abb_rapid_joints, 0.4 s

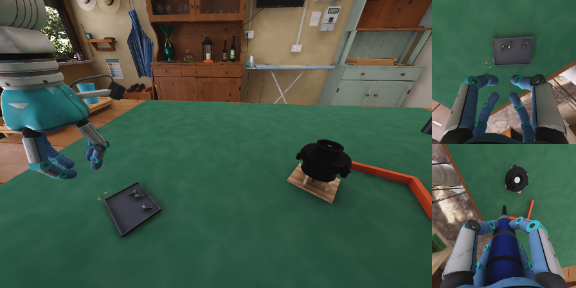R joints 105 85 -82 121 -65 91 -55, 366 -305 339, -1 0 -100, 36 -93 0, 28, tips 0 -21 122, 21 0 122, 0 21 123, -21 0 122. L joints 71 63 -76 123 -98 81 -16, 372 231 128, 0 1 -100, -2 -100 -1, 33, tips 0 24 122, 21 0 122, 0 -22 122, -22 0 122. Torso joints 438. Base. Head 0 32. Camera 167 0 293, 85 0 -53, 0 -100 0
T_ROB_R: MoveAbsJ [105.1,85.4,-81.9,120.6,-65.0,91.0,-54.8], vmax, fine, tool0;
T_ROB_R: g_MoveTo 28.2;
T_ROB_R: Set_thumb [0.0,-20.7,122.3];
T_ROB_R: Set_index [21.0,0.0,121.9];
T_ROB_R: Set_middle [0.0,20.9,122.9];
T_ROB_R: Set_ring [-20.7,0.0,121.9];
T_ROB_L: MoveAbsJ [70.8,63.3,-75.8,123.5,-98.1,80.7,-16.2], vmax, fine, tool0;
T_ROB_L: g_MoveTo 32.6;
T_ROB_L: Set_thumb [0.0,24.1,122.1];
T_ROB_L: Set_index [21.4,0.0,121.6];
T_ROB_L: Set_middle [0.0,-21.9,121.8];
T_ROB_L: Set_ring [-22.0,0.0,121.7];
Set_torso [438.1];
Set_base [0.0,0.0,0.0];
Set_head [0.2,31.6];

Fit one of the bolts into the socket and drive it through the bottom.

T_ROB_R: MoveAbsJ [104.7,85.4,-82.1,120.9,-65.3,90.6,-54.6], vmax, fine, tool0;
T_ROB_R: g_MoveTo 13.3;
T_ROB_R: Set_thumb [0.0,9.3,103.3];
T_ROB_R: Set_index [-21.0,3.0,84.9];
T_ROB_R: Set_middle [2.0,-23.1,83.9];
T_ROB_R: Set_ring [19.3,3.0,88.9];
T_ROB_L: MoveAbsJ [70.9,59.4,-78.7,121.6,-100.5,78.8,-41.3], vmax, fine, tool0;
T_ROB_L: g_MoveTo 9.2;
T_ROB_L: Set_thumb [0.0,14.0,119.3];
T_ROB_L: Set_index [8.8,0.0,117.5];
T_ROB_L: Set_middle [0.0,-9.7,117.5];
T_ROB_L: Set_ring [-9.3,0.0,117.4];
Set_torso [442.2];
Set_base [0.2,0.0,0.0];
